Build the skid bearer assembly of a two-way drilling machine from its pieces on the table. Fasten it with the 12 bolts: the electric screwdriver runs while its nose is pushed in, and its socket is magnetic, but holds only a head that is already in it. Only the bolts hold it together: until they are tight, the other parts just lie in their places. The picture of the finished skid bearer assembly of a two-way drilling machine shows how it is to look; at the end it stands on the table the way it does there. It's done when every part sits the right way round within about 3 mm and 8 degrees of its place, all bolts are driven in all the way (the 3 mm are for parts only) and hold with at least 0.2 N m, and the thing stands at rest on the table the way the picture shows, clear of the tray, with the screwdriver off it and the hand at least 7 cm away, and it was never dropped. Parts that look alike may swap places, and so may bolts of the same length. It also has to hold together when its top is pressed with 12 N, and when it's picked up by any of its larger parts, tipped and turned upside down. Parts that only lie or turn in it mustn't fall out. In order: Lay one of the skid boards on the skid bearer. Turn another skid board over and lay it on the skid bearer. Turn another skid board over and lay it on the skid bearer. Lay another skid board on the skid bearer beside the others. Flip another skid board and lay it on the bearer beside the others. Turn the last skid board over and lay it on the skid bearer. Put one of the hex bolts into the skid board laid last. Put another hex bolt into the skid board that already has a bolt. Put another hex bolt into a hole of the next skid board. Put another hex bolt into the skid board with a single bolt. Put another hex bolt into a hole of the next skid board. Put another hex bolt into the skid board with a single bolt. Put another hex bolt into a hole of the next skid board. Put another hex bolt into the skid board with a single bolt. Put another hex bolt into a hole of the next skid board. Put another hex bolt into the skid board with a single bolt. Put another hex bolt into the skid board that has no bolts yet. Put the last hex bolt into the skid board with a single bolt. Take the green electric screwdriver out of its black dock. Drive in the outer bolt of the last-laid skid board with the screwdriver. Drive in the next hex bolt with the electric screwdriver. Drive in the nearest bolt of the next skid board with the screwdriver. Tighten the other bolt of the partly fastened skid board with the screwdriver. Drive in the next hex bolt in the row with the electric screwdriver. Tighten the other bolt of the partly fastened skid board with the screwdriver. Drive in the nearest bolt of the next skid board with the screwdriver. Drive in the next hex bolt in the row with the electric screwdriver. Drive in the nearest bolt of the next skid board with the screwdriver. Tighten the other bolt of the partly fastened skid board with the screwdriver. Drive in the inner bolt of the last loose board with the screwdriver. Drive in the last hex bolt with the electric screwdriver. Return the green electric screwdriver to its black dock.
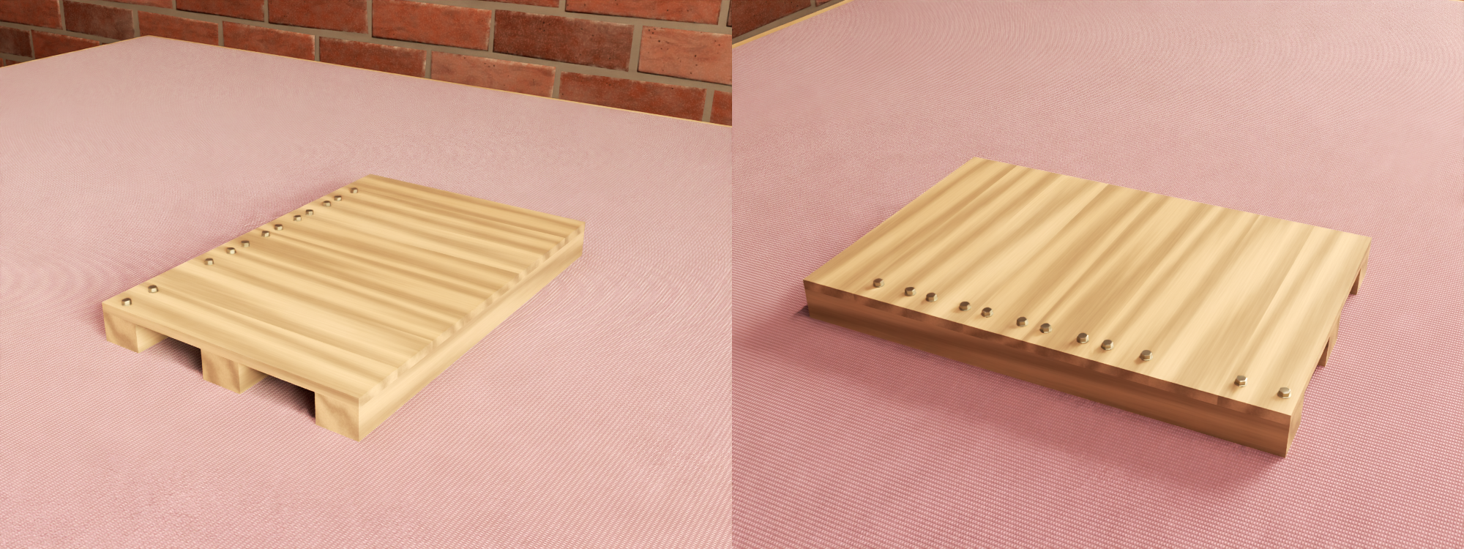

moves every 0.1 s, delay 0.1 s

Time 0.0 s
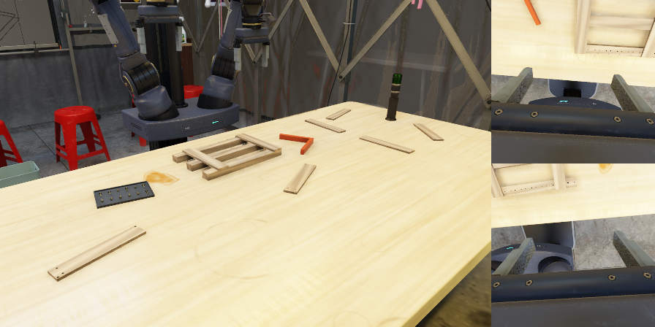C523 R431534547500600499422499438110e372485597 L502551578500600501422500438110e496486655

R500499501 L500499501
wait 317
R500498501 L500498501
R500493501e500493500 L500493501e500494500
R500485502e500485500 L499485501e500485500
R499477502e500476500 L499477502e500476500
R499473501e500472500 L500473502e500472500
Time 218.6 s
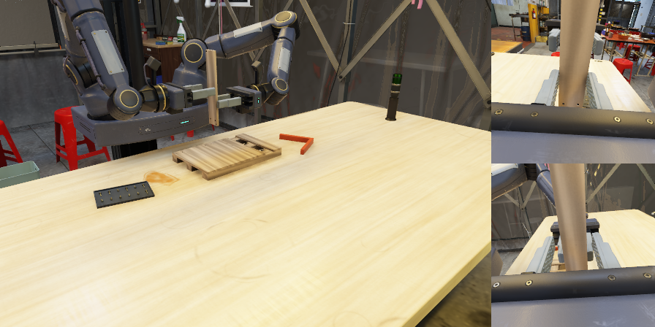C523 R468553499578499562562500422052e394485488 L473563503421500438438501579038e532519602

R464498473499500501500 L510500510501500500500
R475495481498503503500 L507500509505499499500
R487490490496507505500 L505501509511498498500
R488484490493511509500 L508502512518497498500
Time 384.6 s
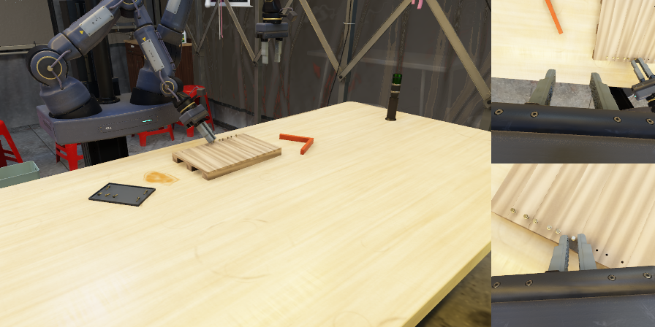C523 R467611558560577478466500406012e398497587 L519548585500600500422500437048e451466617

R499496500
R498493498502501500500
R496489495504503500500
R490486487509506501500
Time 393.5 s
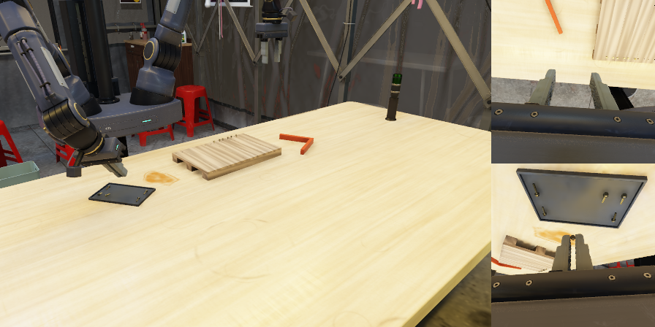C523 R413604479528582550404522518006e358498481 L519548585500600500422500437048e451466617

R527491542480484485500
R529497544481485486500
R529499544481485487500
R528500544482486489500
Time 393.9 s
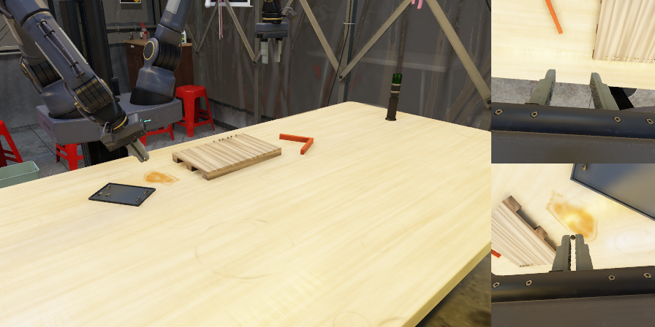C523 R425602496536587533410542487006e358488489 L519548585500600500422500437048e451466617

R527500546481486490500
R527500546481486491500
R528499547481486491500
R529498547481486492500
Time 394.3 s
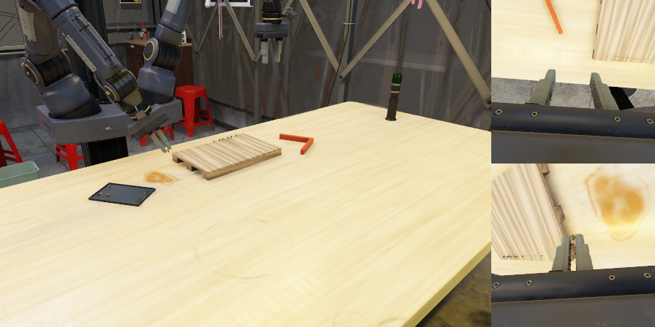C523 R437602515543589517422546457006e369484498 L519548585500600500422500437048e451466617

R529498546479486493500
R528499545478485494500
R528499545477484494500
R528499543477485495500
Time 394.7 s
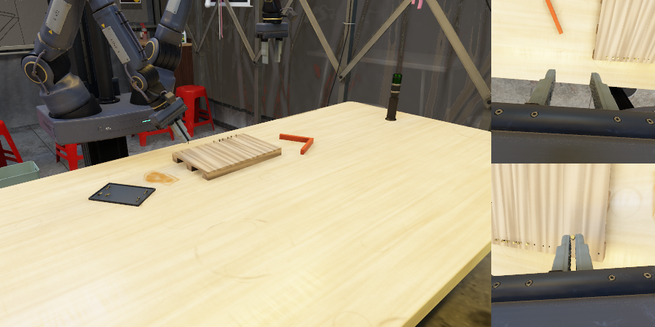C523 R450602534549587501439535429006e387479525 L519548585500600500422500437048e451466617

R527499542476485495500
R525503538477485496500
R520509533479486496500
R513513522484490497500
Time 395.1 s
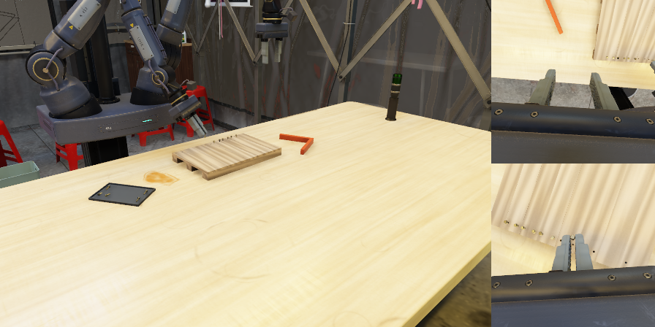C523 R462603551556581484458511410006e395483566 L519548585500600500422500437048e451466617

R507513513489494498500
R503510505495497499500
R500506502
hold
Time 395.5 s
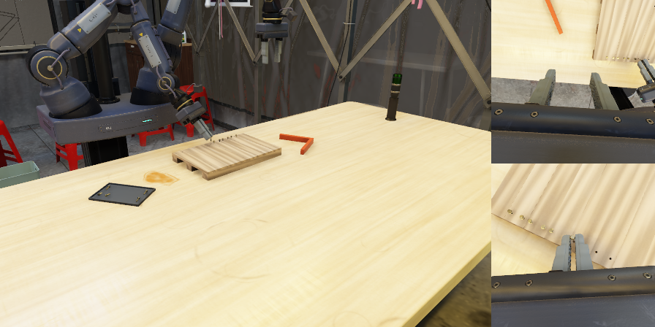C523 R465608556559578478466499406006e396493586 L519548585500600500422500437048e451466617

hold
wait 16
R498500500
R498501500
R498503500500500499500
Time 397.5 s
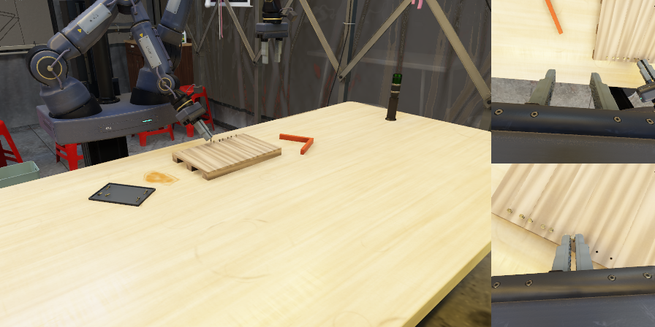C523 R465608556559578478466500406006e397494585 L519548585500600500422500437048e451466617

R498503500
R498503499
R498502499
R499502500
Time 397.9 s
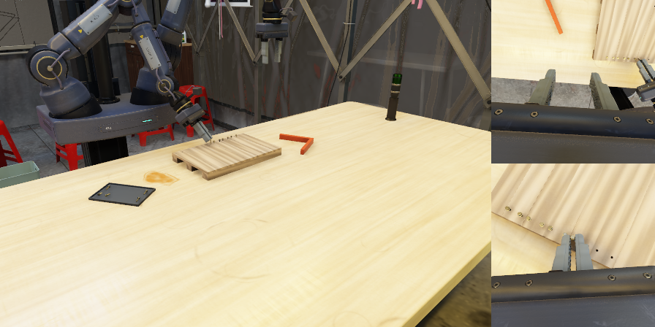C523 R464610556560577478466500406006e398495585 L519548585500600500422500437048e451466617

R499502500
hold
hold
R498500500
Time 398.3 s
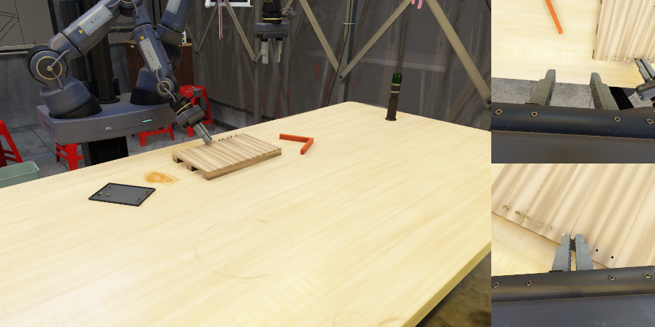C523 R464611556560577478466500406006e398495585 L519548585500600500422500437048e451466617

hold
hold
hold
hold
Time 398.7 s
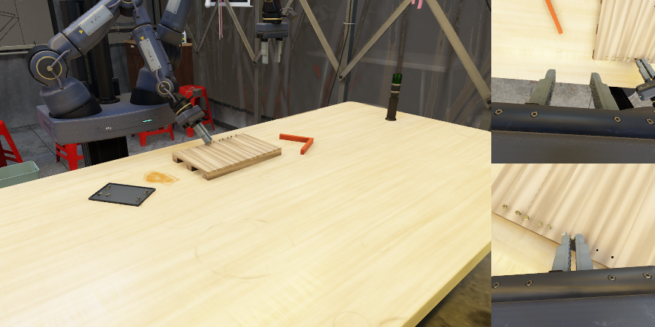C523 R464611556560577478466500406006e398495585 L519548585500600500422500437048e451466617

hold
hold
hold
hold
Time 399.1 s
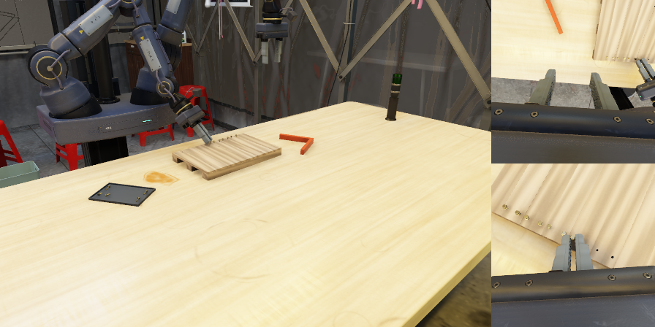C523 R464611556560577478466500406006e398495585 L519548585500600500422500437048e451466617

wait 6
R499499500500500500515
R499499500500500500505
hold
hold
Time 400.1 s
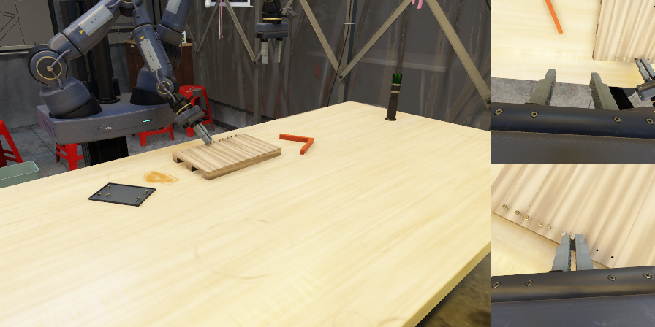C523 R464611556560577478466500406006e399495585 L519548585500600500422500437048e451466617

hold
R499498500
R498496500
R497493499501501500500
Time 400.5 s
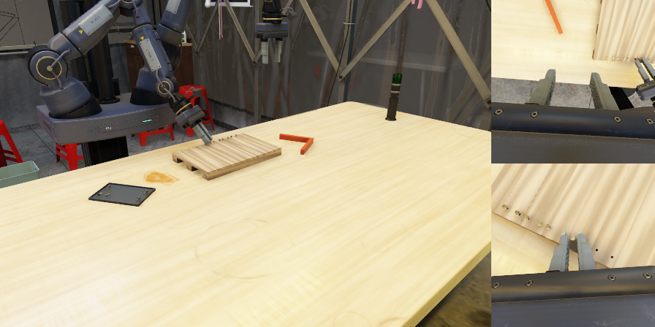C523 R464611555560577478466500406011e398495585 L519548585500600500422500437048e451466617

R495489496503502501500
R491487489508505501500
R486488481513508502500
R479492471519512503500
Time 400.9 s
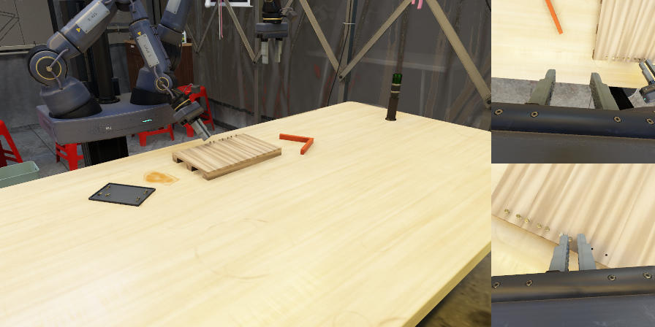C523 R462607554558579480463505407011e397490579 L519548585500600500422500437048e451466617

R473495464522514504500
R469497458524516504500
R469499457524515504500
R469500456523515505500
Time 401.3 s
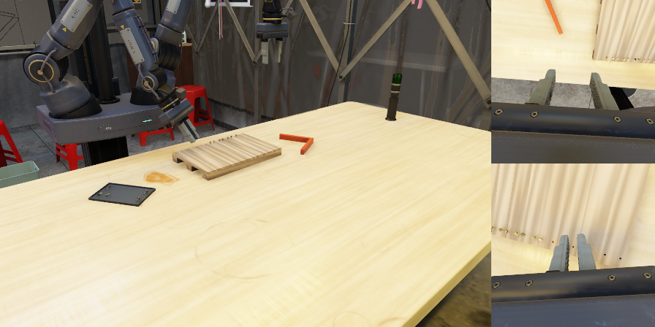C523 R452605539552585494445528422011e395481542 L519548584500600500422500437048e451466617

R468501456521514506500
R468501457520514506500
R468501457519514507500
R467500456519514507500
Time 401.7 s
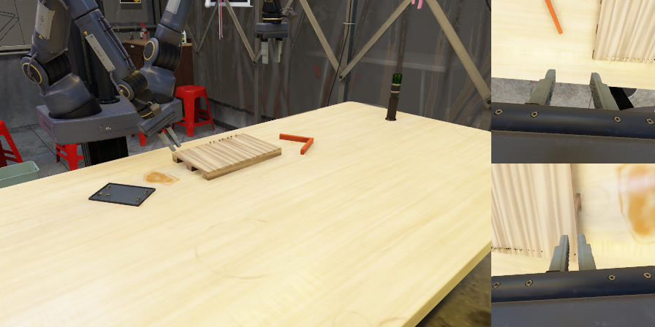C523 R440605521546588511428544446011e378484505 L519548585500600500422500437048e451466617

R468500457518513508500
R468500456518513509500
R469499457518514509500
R469500458518514510500
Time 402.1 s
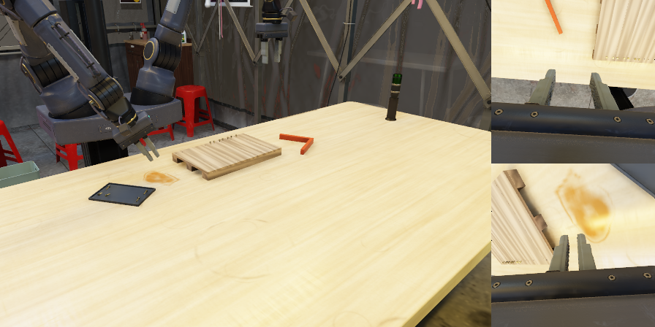C523 R426605503539588526415546474011e358489489 L519548585500600500422500437048e451466617

R469500458518514512500
R469500459519514513500
R470499459519514514500
R471502461519515515500
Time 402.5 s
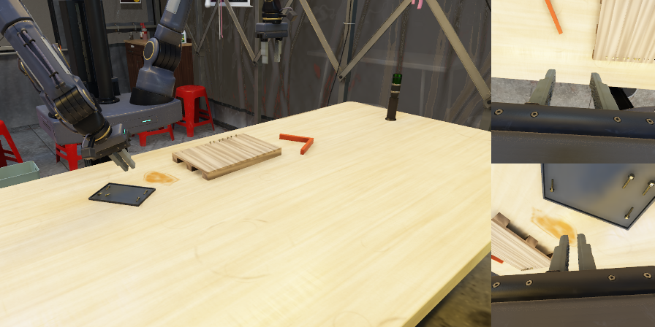C523 R413605485532585542406534504011e351494483 L519548584500600500422500437048e451466617

R473507465518514516500
R479512473516512514500
R485515480513510511500
R491514489508506507500
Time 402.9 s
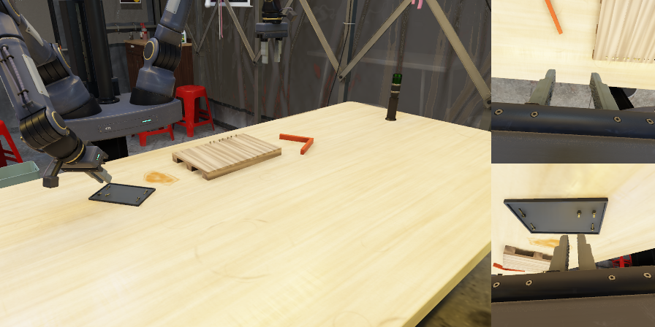C523 R402608470525578558405509529011e352504476 L519548584500600500422500437048e451466617

R495510496504503503500
R498505500
hold
hold
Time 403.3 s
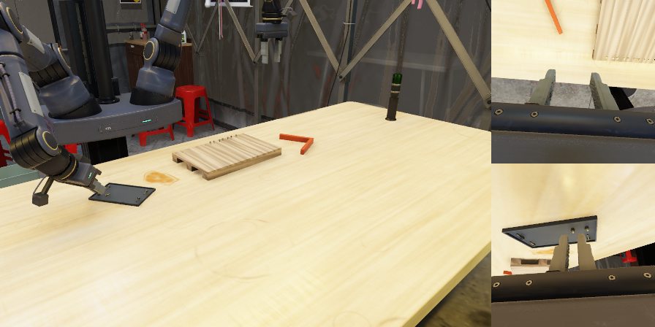C523 R399612467524574563407500536011e353511473 L519548584500600500422500437048e451466617

hold
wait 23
R500501503
R501505505
R502509509500499500500
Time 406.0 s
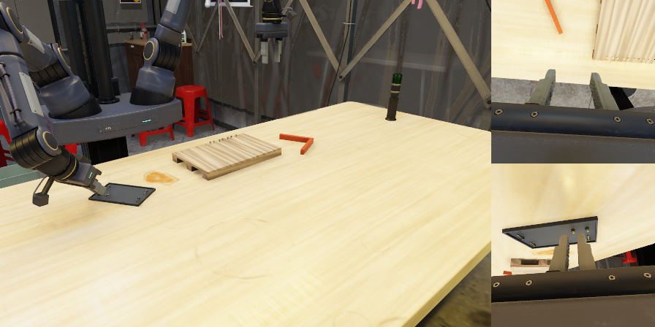C523 R400613467524575562407500536011e354511473 L519548584500600500422500437048e451466617

R503511512500498501500
R503510512
R502507508
R500504504
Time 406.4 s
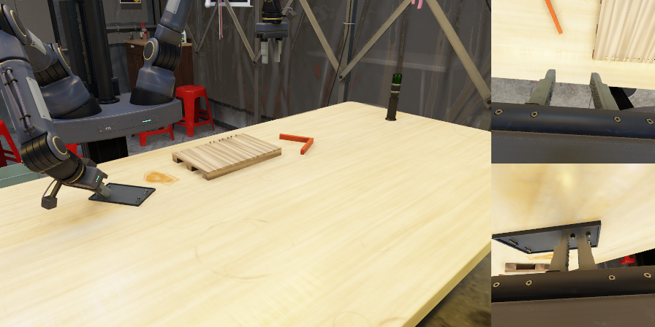C523 R401617471522575563406499534011e356513473 L519548584500600500422500437048e451466617

hold
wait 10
R500500502
hold
hold
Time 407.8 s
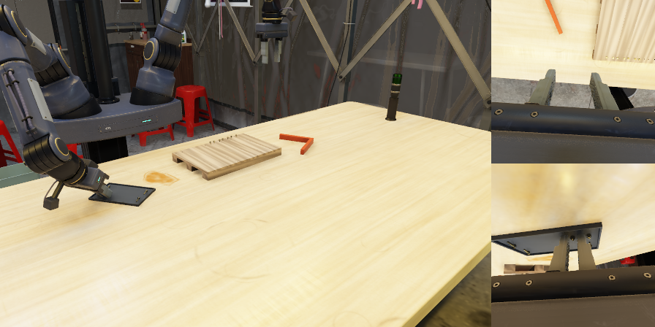C523 R401618472522575562406500534011e356513473 L519548584500600500422500437048e451466617

R499501502
hold
R499501502
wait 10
R499501502500500500489
hold
hold
hold
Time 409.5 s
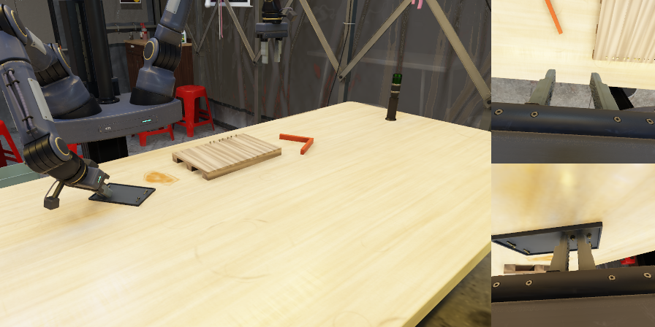C523 R401618472523575562406500534007e356513473 L519548584500600500422500437048e451466617

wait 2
R499500501
R499498501
R499494503500499499500
R500490505499498498500
R501488510496494495500
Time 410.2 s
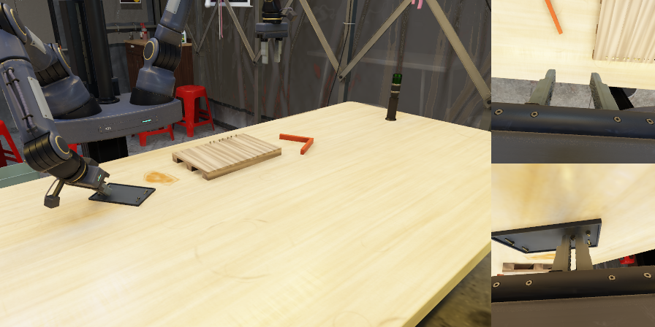C523 R401616473523575563406501533006e355512473 L519548584500600500422500437048e451466617

R503488518493490490500
R505488527490486485500
R506489536488482481500
R506490540487480480500
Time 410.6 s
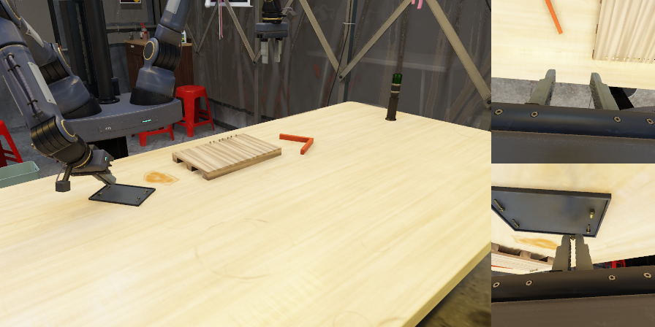C523 R403612481525578558403519517006e352505476 L519548584500600500422500437048e451466617

R507490541487480480500
R507489541487480481500
R507488541487481482500
R506488542487482483500
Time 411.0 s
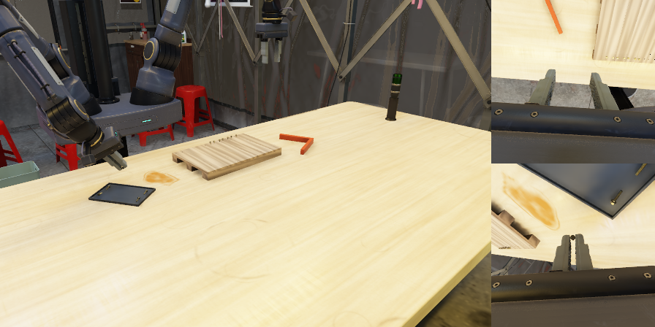C523 R407608498532580550413545483006e346497480 L519548584500600500422500437048e451466617

R507488542487483484500
R508489541488484485500
R510491541488484486500
R514494537488484487500
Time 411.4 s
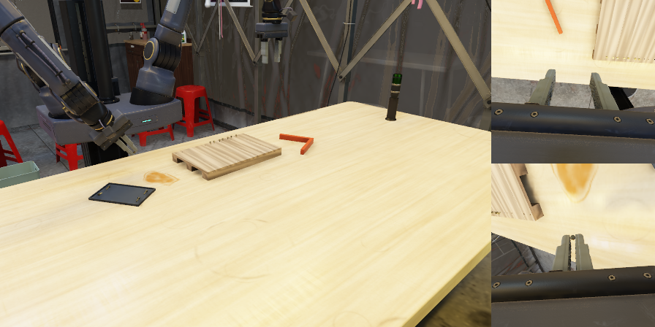C523 R410603516538581544432557453006e343492483 L519548585500600500422500437048e451466617

R521496532488484487500
R529499529487484487500
R535502526486484487500
R537503524486484488500
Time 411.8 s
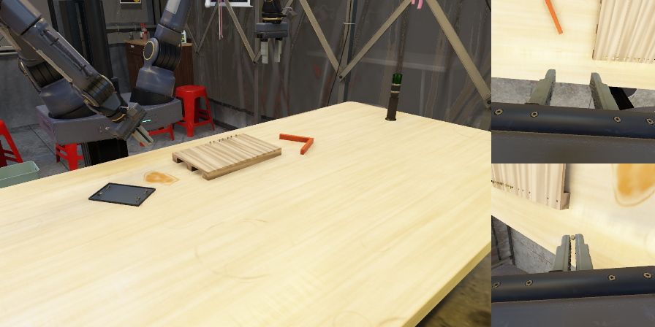C523 R421602529544581538457556429006e351492484 L519548584500600500422500437048e451466617

R538503523485483488500
R538502523484482487500
R538502523482481486500
R537502522481481486500
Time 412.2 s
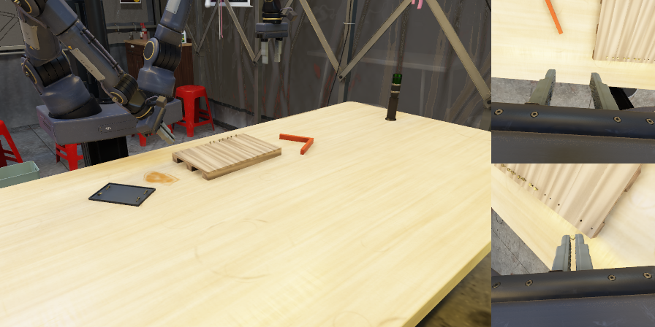C523 R437604538549581532487543411006e370492491 L519548585500600500422500437048e451466617

R538502523479479486500
R536503521480480487500
R531504517482482488500
R523505513485486490500
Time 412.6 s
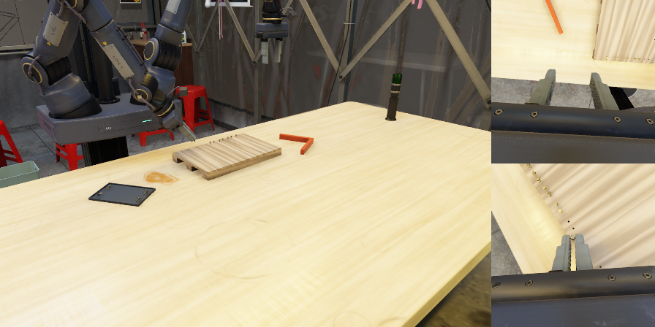C523 R453605547556579525520516403006e388490507 L519548585500600500422500437048e451466617

R516506510489490493500
R509506506494494496500
R503506503
R499504501
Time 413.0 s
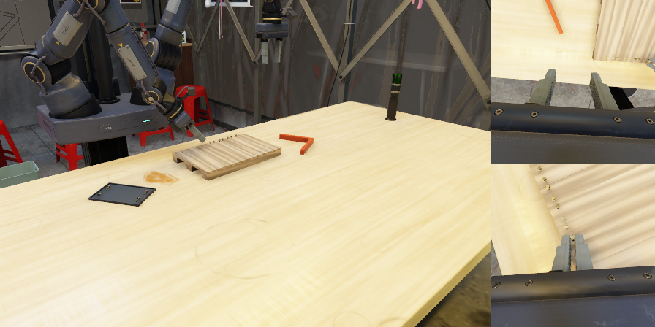C523 R460608551560577522534500406006e397492517 L519548585500600500422500437048e451466617

R498501500500500499500
hold
R499499500500500500500
hold
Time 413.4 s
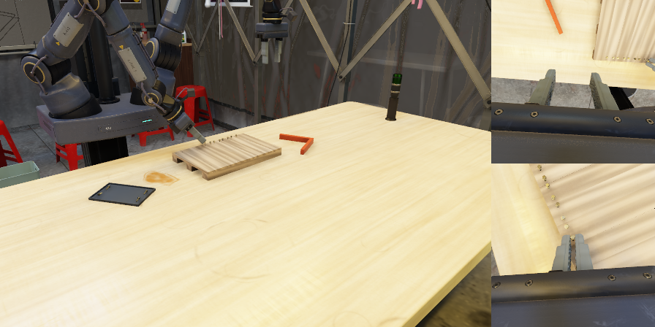C523 R460609551561576522534500406006e398493517 L519548585500600500422500437048e451466617

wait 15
R499500500
hold
R499501500
R499502501
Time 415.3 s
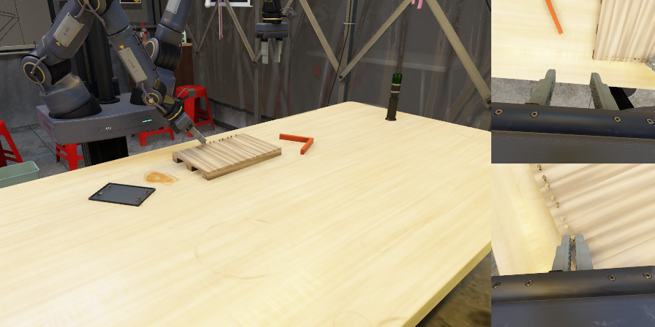C523 R460609551560577522534500406006e398493517 L519548585500600500422500437048e451466617

R499503501
hold
R498501500
R498501500
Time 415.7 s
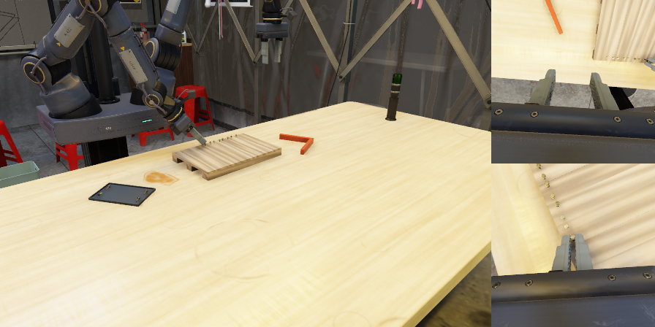C523 R460610551561577522534500406006e399494518 L519548585500600500422500437048e451466617

R499502501
hold
R499500500
hold
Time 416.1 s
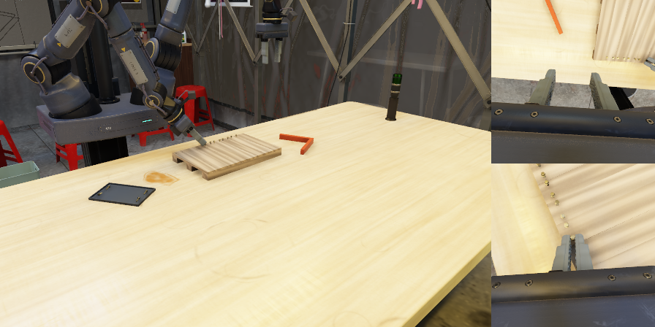C523 R460611551560577522534500406006e399494518 L519548585500600500422500437048e451466617

hold
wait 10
R499500500500500500515
R499500500500500500505
hold
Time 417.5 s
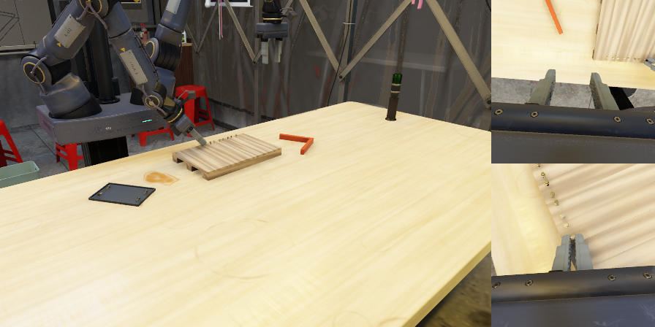C523 R460611551560577522534500406006e399494517 L519548585500600500422500437048e451466617

hold
hold
R499498500
R498495500
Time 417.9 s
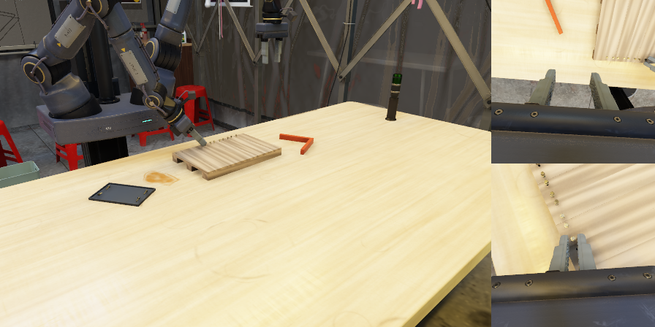C523 R460611551560577522534500406011e399495517 L519548585500600500422500437048e451466617

R497492498499498502500
R495489495498496504500
R492488487496493508500
R486489479494490514500
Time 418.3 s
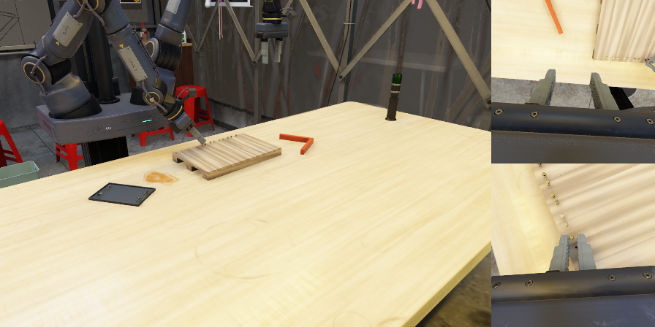C523 R459608550558579522537500407011e396492517 L519548585500600500422500437048e451466617

R481492467490486519500
R477496459487483521500
R475499453485482523500
R474501451484481522500
